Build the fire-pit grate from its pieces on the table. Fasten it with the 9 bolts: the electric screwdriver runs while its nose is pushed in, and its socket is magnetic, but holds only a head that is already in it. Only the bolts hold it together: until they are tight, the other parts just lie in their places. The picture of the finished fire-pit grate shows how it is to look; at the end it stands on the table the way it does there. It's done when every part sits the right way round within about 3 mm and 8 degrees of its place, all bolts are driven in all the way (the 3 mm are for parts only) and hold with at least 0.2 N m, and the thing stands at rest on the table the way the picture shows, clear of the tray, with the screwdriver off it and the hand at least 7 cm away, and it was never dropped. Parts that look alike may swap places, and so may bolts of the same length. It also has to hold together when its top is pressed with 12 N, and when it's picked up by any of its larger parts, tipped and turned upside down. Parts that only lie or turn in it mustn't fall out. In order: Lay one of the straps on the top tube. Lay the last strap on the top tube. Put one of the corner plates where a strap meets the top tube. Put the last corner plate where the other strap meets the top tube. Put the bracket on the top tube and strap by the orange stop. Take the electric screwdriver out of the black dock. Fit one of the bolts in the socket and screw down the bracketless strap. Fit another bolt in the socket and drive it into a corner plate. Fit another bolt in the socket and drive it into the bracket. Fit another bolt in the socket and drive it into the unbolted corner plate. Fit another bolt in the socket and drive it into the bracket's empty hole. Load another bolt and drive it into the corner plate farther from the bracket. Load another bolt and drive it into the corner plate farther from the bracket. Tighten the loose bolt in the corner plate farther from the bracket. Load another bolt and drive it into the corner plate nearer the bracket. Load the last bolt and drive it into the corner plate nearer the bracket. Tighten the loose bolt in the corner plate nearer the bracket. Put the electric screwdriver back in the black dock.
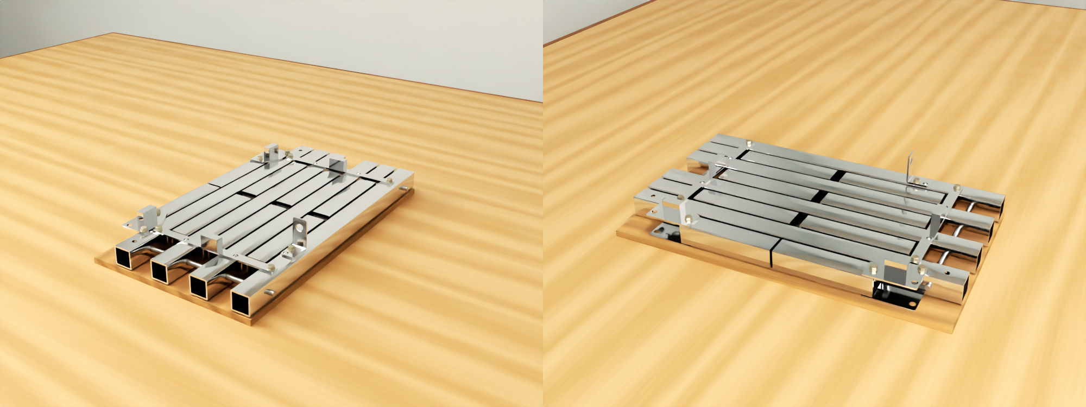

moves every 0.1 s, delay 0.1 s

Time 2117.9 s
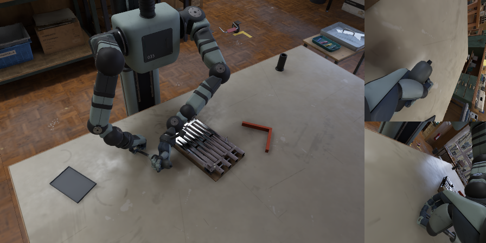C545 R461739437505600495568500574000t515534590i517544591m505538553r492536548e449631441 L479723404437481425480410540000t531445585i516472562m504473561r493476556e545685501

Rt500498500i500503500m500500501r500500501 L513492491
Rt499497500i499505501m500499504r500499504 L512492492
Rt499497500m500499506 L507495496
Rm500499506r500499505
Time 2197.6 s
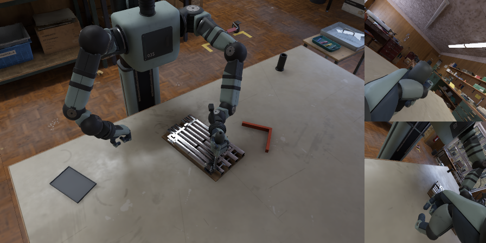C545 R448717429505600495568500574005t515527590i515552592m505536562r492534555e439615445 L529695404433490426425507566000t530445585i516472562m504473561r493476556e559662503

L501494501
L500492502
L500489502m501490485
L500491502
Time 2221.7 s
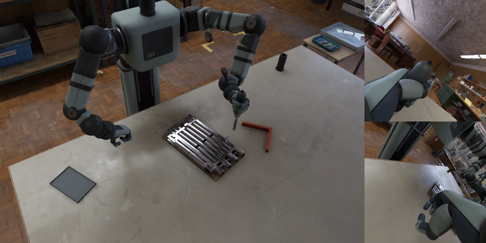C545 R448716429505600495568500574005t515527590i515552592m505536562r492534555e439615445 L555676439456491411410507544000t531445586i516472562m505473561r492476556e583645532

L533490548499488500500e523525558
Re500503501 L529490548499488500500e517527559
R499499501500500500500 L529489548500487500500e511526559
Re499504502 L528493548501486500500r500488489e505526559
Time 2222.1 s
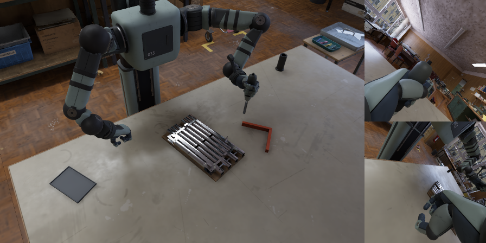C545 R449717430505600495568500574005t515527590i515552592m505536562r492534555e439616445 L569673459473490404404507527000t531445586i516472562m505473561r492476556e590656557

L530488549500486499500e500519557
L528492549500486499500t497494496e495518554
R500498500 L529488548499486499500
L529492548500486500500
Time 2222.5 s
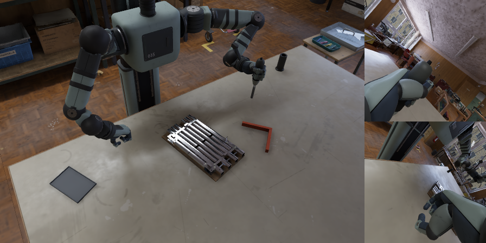C545 R449716430505600496568500574005t515527590i515552592m505536562r492534555e439616445 L582669479493491401400507506000t531445586i516472562m505473561r493476556e589662580

L530494546500486500500
L531497544500485500500m499490486
L531499544500485500500t498494496r499489488
L530501545500486500500
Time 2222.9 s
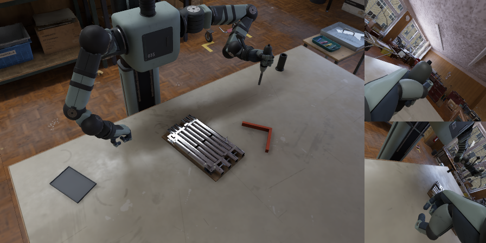C545 R449716430505600496568500574005t515527590i515552592m505536562r492534555e439616445 L596667498514490401401507485000t530445585i516472562m504473561r493476556e583661597

L528501546500486500500
L527500547500485500500r498488489
L529501547501486500500m500490486
L530503546501486500500
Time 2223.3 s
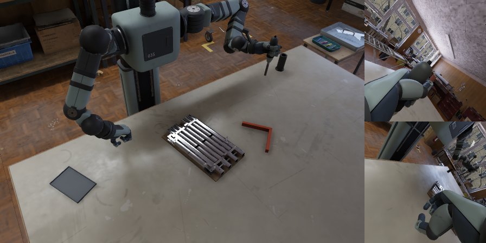C545 R449716430505600496568500574005t515527590i515552592m505536562r492534555e439616445 L611668520536490407407507463000t531445585i516472562m504473561r492476556e573660612

L530503545500486500500t498494497
L530501544500487500500m501490486
L531499544501488500500
L530498545501488500500
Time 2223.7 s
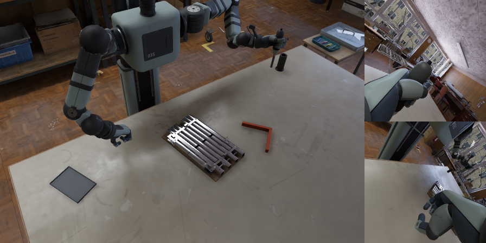C545 R449717430504600496568500574005t515527590i515552592m505536562r492534555e439616445 L623669536551490414415507448000t531445586i516472562m505473561r492476556e562658622

L530499546500488500500
L530500545500489501500r499488489
L529502544501490501500
L528502543501491500500i503492483
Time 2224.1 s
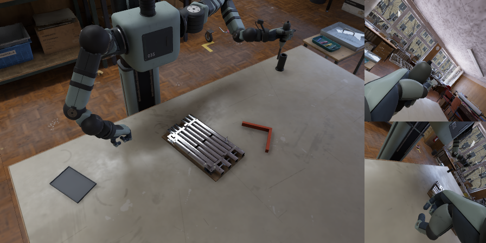C545 R449716430505600496568500574005t515527590i515552592m505536562r492534555e439616445 L637670556564490424424507435000t531445586i516472562m505473561r492476556e555656627

L525502540500492500500
L522502537500493500500
L518504530500495500500
L514508523501496500500
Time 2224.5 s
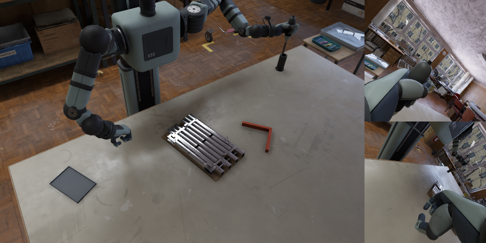C545 R449716430504600496568500574005t515527590i515552592m505536562r492534555e439616445 L648671572572490431431508428000t531445586i517472562m505473561r493476556e552655629

L510511515501497501500i502492483r499488489
L506512509m500490486
L502509504
hold
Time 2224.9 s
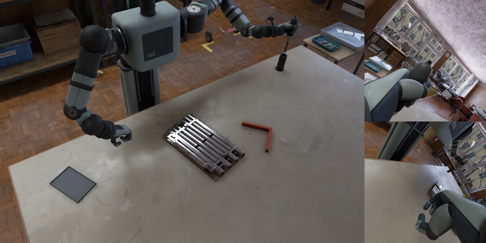C545 R449716430504600496568500574005t515527590i515552592m505536562r492534555e439616445 L653676578574491433434508426000t531445586i517472562m505473561r493476556e554656628

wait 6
Li501492483m499490486
hold
Lt497494496
hold
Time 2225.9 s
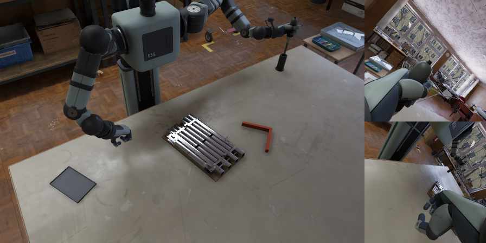C545 R449716430504600496568500574005t515527590i515552592m505536562r492534555e439616445 L653677578574491433434507426000t531445586i517472562m504473561r493476556e554657628

hold
Lm500490486
hold
Lt498495497
Lm501490486
hold
Li502492483
hold
hold
hold
hold
hold
hold
hold
Lm500490486
hold
hold
hold
Lt498496498
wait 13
Lt498495497
Lm499490486
hold
hold
Li503492483
Lm500490486
hold
hold
hold
hold
Li502492483m501490486
hold
hold
hold
hold
hold
hold
Lm500490486
Lr499488490
Li501492483
hold
Lt497494496
hold
hold
hold
Lr499488489
hold
hold
Lt498495497
hold
hold
hold
Lm499490486
Li502492482
Lt498495498
hold
Lm500490486
hold
hold
hold
Lm501490486r499489489
hold
Lt497494496
hold
hold
hold
hold
hold
hold
hold
Lm500490486
hold
hold
Lt498495496
Li503492483
hold
Lt498495497
Li502492483
hold
hold
Lt498495498
hold
hold
hold
hold
hold
hold
Lm499490486
hold
hold
hold
Li501492483m500490486
hold
hold
hold
hold
Lt498494496m501490486
hold
Li502492483
hold
hold
hold
hold
hold
Lm500490486
hold
hold
Lt497494497
hold
hold
hold
hold
hold
hold
hold
hold
hold
hold
hold
hold
Lm499490486
hold
hold
Lt498494496
Lm500490486
Lr498489489
hold
hold
hold
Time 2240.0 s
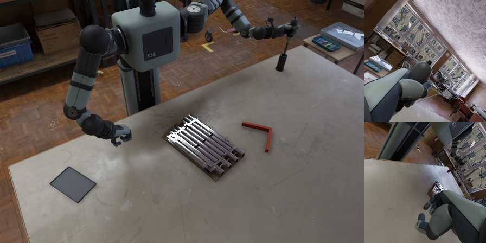C545 R449716430504600496568500574005t515527590i515552592m505536562r492534555e439616445 L653677578574491433434507426000t531446586i516472562m504473561r492476556e554657628

Lm501490486
hold
Lr499488489
hold
hold
Lr499488489
hold
hold
hold
hold
hold
Lm500490486r500488489
Lt497495496
hold
hold
hold
Lr499488489
Lt498496498
hold
hold
Lr498488489
hold
Lt498496498
hold
hold
hold
hold
hold
hold
Lt498495498
Lm499490486
hold
hold
Lm500490486
Lr499488489
hold
Lt498494496
hold
hold
Lm501490486
hold
hold
hold
hold
hold
hold
Lm500490486
hold
hold
Lr500488489
hold
Lt497494496
hold
Lr499488489
hold
hold
hold
Lt498495497r498488489
hold
hold
hold
hold
hold
hold
hold
hold
Lm499490486
hold
hold
Lm500490486
hold
Lr499488489
hold
hold
hold
hold
Lm501490486
hold
hold
hold
hold
hold
hold
hold
Lm500490486
hold
hold
hold
hold
hold
hold
hold
hold
Lr500488489
hold
hold
Lr499488489
hold
hold
hold
hold
hold
Lm499490486r498488489
hold
Lt497494497
hold
Lm500490486
hold
hold
hold
Lm501490486
hold
Lr499488489
hold
hold
hold
hold
hold
hold
Lt498494497m500490486
hold
hold
Lt498494496
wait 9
Li503492483r500488489
hold
hold
Li502492483
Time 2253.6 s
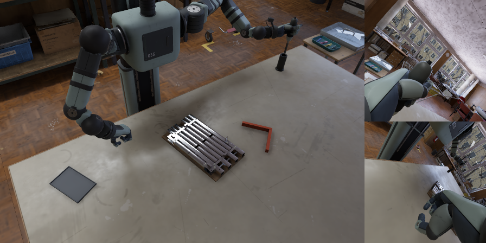C545 R449716430504600496568500574005t515527590i515552592m505536562r492534555e439616445 L653677578574491433434507426000t531445585i516472562m504473561r492476556e554657628

Lr499488489
hold
hold
Lr498488489
hold
Lm499490486
hold
hold
hold
Lm500490486
hold
Li501492483
hold
hold
hold
Lm501490486
hold
hold
hold
Lt497495496i502492483
hold
hold
hold
hold
Lm500490486r499488489
hold
hold
Lt498496498
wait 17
Lt498495498
hold
Lm499490486
hold
hold
Lm500490486
Lr500488489
hold
hold
Lt498494496
hold
Lr499488489
Lm501490486
hold
hold
Lr498488489
hold
hold
Lm500490486
hold
hold
hold
hold
hold
hold
hold
hold
hold
hold
hold
hold
hold
Lm499490486
hold
hold
Lm500490486
hold
Lr499488489
hold
Lt497495497
hold
hold
Lm501490486
hold
hold
hold
hold
hold
hold
Lt498495497m500490486
hold
Lr500488489
hold
hold
hold
hold
Lr499488489
hold
hold
Lr498488489
hold
hold
hold
hold
hold
hold
hold
hold
hold
hold
Lm499490486
hold
hold
Lm500490486
hold
hold
hold
hold
Li503492483
hold
Lm501490486
hold
hold
Li502492483
Lr499488489
hold
hold
Lm500490486
hold
hold
hold
hold
hold
Li501492483
hold
hold
hold
hold
hold
hold
hold
hold
hold
Lm499490486
hold
Li502492483
Lm500490486
hold
hold
hold
hold
hold
hold
Lm501490486
hold
hold
hold
hold
hold
hold
hold
Lm500490486
hold
hold
hold
hold
hold
Lr500488490
hold
hold
Lr499488489
Lt498494497
hold
hold
hold
hold
Lr498488489
hold
hold
hold
hold
hold
Lm499490486
hold
hold
Lm500490486
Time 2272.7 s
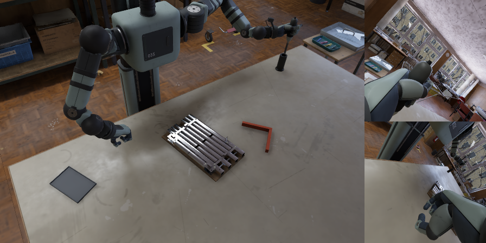C545 R449716430504600496568500574005t515527590i515552592m505536562r492534555e439616445 L653677578574491433434507426000t531445585i517472562m505473561r493476556e554657628

Lt498494496
hold
hold
hold
hold
hold
Lm501490486
hold
Lt497494496
hold
Lr499489489
hold
hold
Lt498495497
hold
Lm500490486
hold
Lr500488489
hold
Li503492483
hold
hold
hold
Li502492483r499489489
hold
Lt497496498r498489489
hold
hold
hold
hold
hold
hold
Lm499490486
hold
Lt498495497i501491483
Lm500490486
hold
hold
hold
hold
hold
hold
Lm501490486r500488489
hold
Li502492483
hold
hold
hold
Lr499488489
hold
Lm500490486
Lt497495497r498488489
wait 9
Lt498495497
hold
hold
Lr499488489
hold
hold
hold
hold
hold
Lm499490486
hold
hold
Lm500490486
hold
hold
hold
Lt498494497
hold
hold
Lm501490486
hold
hold
hold
hold
hold
hold
hold
hold
Lm500490486
Lr500488489
hold
hold
Li502492484r499488489
hold
hold
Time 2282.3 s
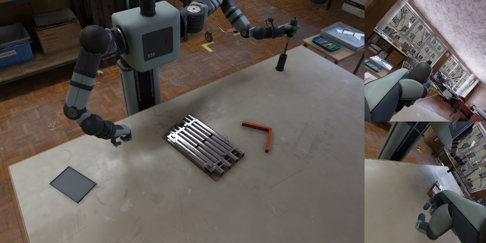C545 R449716430504600496568500574005t515527590i515552592m505536562r492534555e439616445 L653677578574491433434507426000t531445586i516472562m505473561r493476556e554657628

hold
hold
hold
Lr498488489
Lt498494496
Li502492483
hold
hold
hold
hold
hold
Lt497495496m499490486
hold
hold
Lm500490486
Lt498495498
hold
hold
Lr499488489
hold
hold
Lm501490486
hold
hold
hold
hold
hold
hold
hold
Lm500490486
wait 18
Lm499490486
hold
hold
hold
Lm500490486r500488489
hold
hold
hold
Lr499488489
Lm501490486
hold
hold
Lr498488489
hold
hold
hold
Lm500490486
hold
hold
hold
hold
hold
hold
hold
hold
hold
hold
hold
hold
hold
hold
Lm499490486
Lr499488489
hold
Lm500490486
hold
hold
Li501492483
hold
hold
hold
Lm501490486
Li502492483
hold
hold
hold
hold
hold
hold
hold
Lm500490486
hold
hold
hold
hold
hold
hold
hold
hold
hold
hold
hold
hold
hold
hold
hold
hold
Li502492483
hold
hold
hold
hold
Lm499490486
hold
hold
Lm500490486
hold
hold
hold
hold
hold
Lm501490486
hold
Lr500488489
hold
hold
hold
Lr499488489
hold
Lm500490486
Lr498488489
hold
hold
hold
hold
hold
hold
hold
hold
hold
hold
hold
Lm499490486
hold
hold
hold
Lm500490486
hold
hold
hold
Lm501490486
hold
hold
hold
hold
hold
hold
hold
hold
hold
Lr499488489
hold
Li502492482m500490486
hold
hold
hold
hold
hold
hold
hold
hold
hold
hold
hold
hold
hold
Li502492483
hold
hold
hold
hold
hold
hold
Lm499490486
hold
hold
hold
Lm500490486
hold
hold
hold
Lt497495496m501490486
hold
hold
hold
hold
hold
Lt498496498
hold
hold
hold
hold
Lt498496498
Lm500490486
hold
hold
hold
hold
hold
hold
hold
hold
hold
hold
hold
Lt498495498
hold
hold
hold
hold
hold
hold
hold
Lt498494496
hold
hold
Lm499490486
hold
hold
hold
Lm500490486
hold
hold
hold
Lm501490486
hold
hold
hold
hold
hold
hold
Lr500488489
hold
hold
hold
Lm500490486r499488489
hold
hold
Lr498488489
hold
Lt497494497
hold
hold
hold
hold
hold
Lm499490486
hold
hold
hold
hold
Lt497494496m500490486
hold
Lm501490486
hold
hold
hold
Lt498495496
hold
hold
hold
hold
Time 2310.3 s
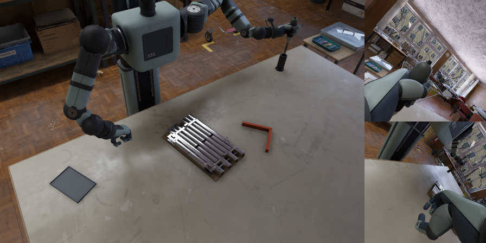C545 R449716430504600496568500574005t515527590i515552592m505536562r492534555e439616445 L653677578574491433434507426000t531445586i517472562m505473561r493476556e554657628

Lt498495498
hold
hold
Lt498495497
hold
hold
hold
Lr499488489
hold
Lm500490486
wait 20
Li501491483
Lt497495497
hold
hold
hold
hold
hold
hold
Li502492483
hold
hold
hold
hold
hold
hold
hold
hold
hold
hold
Li503492484
hold
hold
Lt498495497
hold
hold
hold
Li502492483
Lm499490486
hold
hold
hold
Lm500490486
hold
hold
hold
Lm501490486
hold
Li501491483
hold
hold
hold
hold
hold
hold
hold
hold
Li502492483
hold
Lm500490486
hold
hold
hold
hold
hold
hold
hold
hold
hold
hold
Lt498494497
hold
hold
hold
Lm499490486
hold
hold
hold
hold
Lm500490486
hold
Lm501490486
hold
hold
Li503492483
hold
hold
hold
hold
L498501500
L498508500i502492483
L497516499
L497525499e516506490
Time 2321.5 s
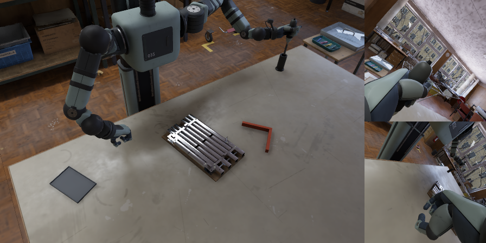C545 R449716430505600496568500574005t515527590i515552592m505536562r492534555e439616445 L652681578574491433434507426000t531445586i517472562m505473561r493476556e556658627

L498530499
L498531500
L498529500
L499524501
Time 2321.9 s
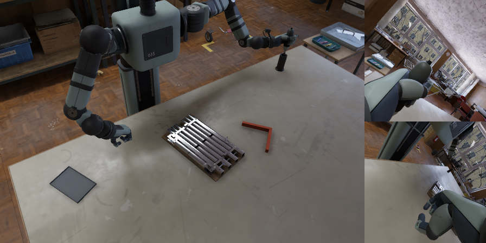C545 R449717430504600496568500574005t515527590i515552592m505536562r492534555e439616445 L652695578574491433433508426000t531445586i517472562m505473561r493476556e563661621

L500519501
L499513500
L499508500e505506495
L498504500i501491483
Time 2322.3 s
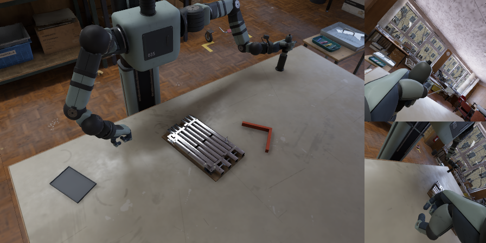C545 R449717430505600496568500574005t515527590i515552592m505536562r492534555e439616445 L652700578574490433434508426000t531445586i517472562m505473561r493476556e568664617

hold
L499499501t498495496m499490486
hold
hold
hold
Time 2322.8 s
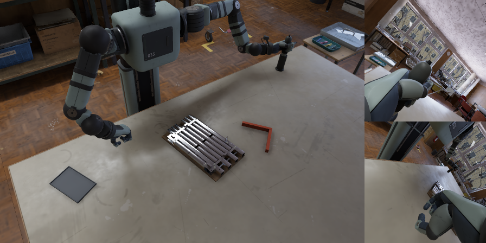C545 R449717430504600496568500574005t515527590i515552592m505536562r492534555e439616445 L652701578574491433434507425000t530445585i516472562m504473561r493476556e568664617

hold
Lt497495497
Lm500490486
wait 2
Lt498496498m501490486
Li502492483
hold
L499499501500500500500t499501501i501498497m500496494r499495495
Lt498508508i500500509m500498501r499496497
Lt495527518i501487533m499488523r499496512
Lt489548519i502458543m499467539r498476538
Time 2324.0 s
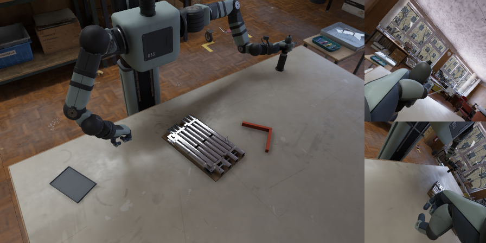C545 R449716430505600496568500574005t515527590i515552592m505536562r492534555e439616445 L652701578574490434434507425000t530450590i516471567m505472564r492476559e568664617

Lt484553511i502442533m500442538r496448543
Lt488539503i501454513m502452523r497445533
Lt491523497i500475498m498467506r499452509
Lt496511497i499491497m499486499
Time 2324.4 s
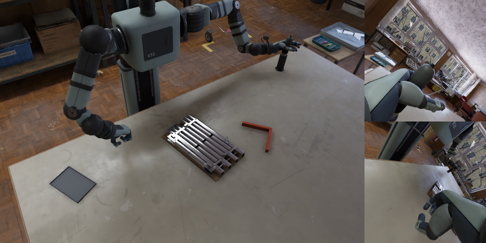C545 R449716430504600496568500574005t515527590i515552592m505536562r492534555e439616445 L652701578574491434434507425076t515505605i518416606m505417606r489421604e568664617

hold
hold
Lr500499500
hold
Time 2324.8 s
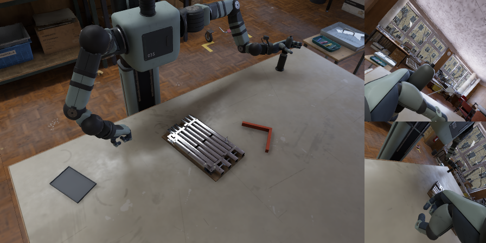C545 R449716430505600496568500574005t515527590i515552592m505536562r492534555e439616445 L652701578574491433434507425081t513511603i517415605m504411605r489410602e568664617

hold
L497499502
L492500506e491504508
L485500513e481508515
L478500520e472509521
L472500524e466508523
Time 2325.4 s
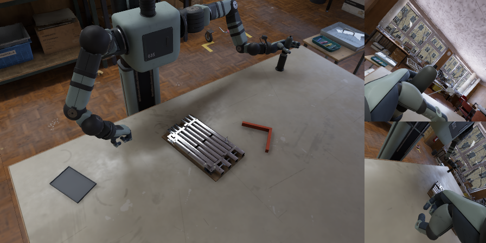C545 R449716430504600496568500574005t515527590i515552592m505536562r492534555e439615445 L648701581574491434434507425081t513511603i517415605m504411605r489410602e560667622

L469499526e464504523
L470495526e463499521
L474491524e467494517
L478489520
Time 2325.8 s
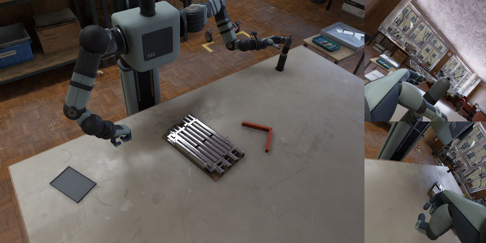C545 R449716430505600496568500574005t515527590i515552592m505536562r492534555e439616445 L635700593574491434434507425081t513511603i517415605m504411605r489410602e545667631

L482490516
L487493512
hold
L498498502
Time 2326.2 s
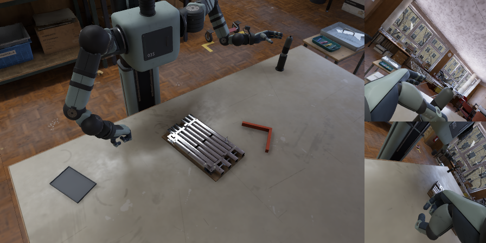C545 R449717430505600496568500574005t515527590i515552592m505536562r492534555e439616445 L630697598574491434434507425081t513511603i517415605m504411605r489410602e540662634

hold
hold
hold
hold
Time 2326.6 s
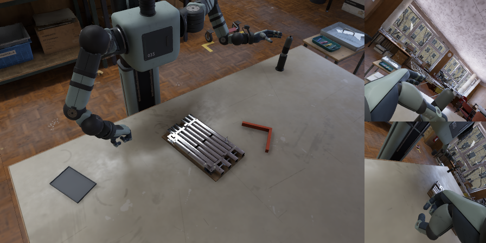C545 R449717430505600496568500574005t515527590i515552592m505536562r492534555e439616445 L630697598574491433434507425081t513511603i517415605m504411605r489410602e540662634

hold
hold
hold
hold
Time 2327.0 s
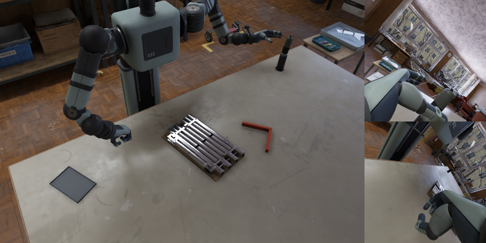C545 R449716430505600496568500574005t515527590i515552592m505536562r492534555e439616445 L630697598574491433434507425081t513511603i517415605m504411605r489410602e540662634

done
